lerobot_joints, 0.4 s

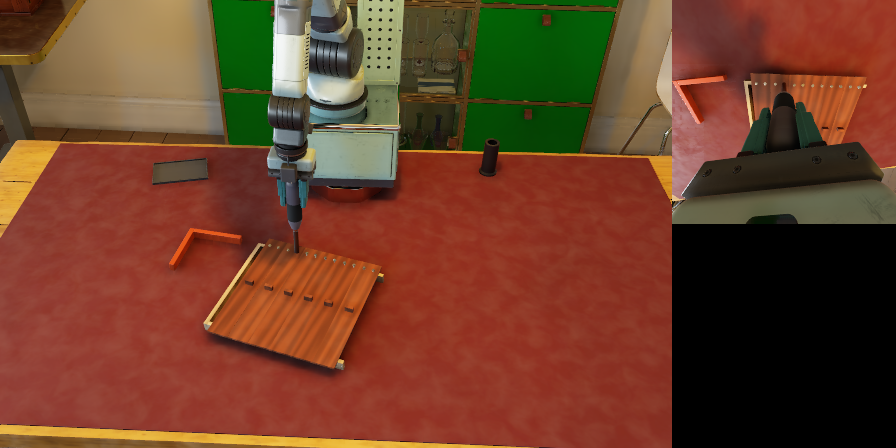R joints 16 24 3 137 -5 19 -3, 316 -104 181, 0 0 -100, 9 100 0, 34. Camera 1525 58 1129, -77 -4 -64, -5 100 -1
{"j1.pos": 16.1, "j2.pos": 24.1, "j3.pos": 3.5, "j4.pos": 136.9, "j5.pos": -4.9, "j6.pos": 19.4, "j7.pos": -3.5, "grip.pos": 36}

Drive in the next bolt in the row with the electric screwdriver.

{"j1.pos": 15.6, "j2.pos": 24.6, "j3.pos": 3.1, "j4.pos": 137.2, "j5.pos": -5.1, "j6.pos": 18.2, "j7.pos": -3.0, "grip.pos": 1}
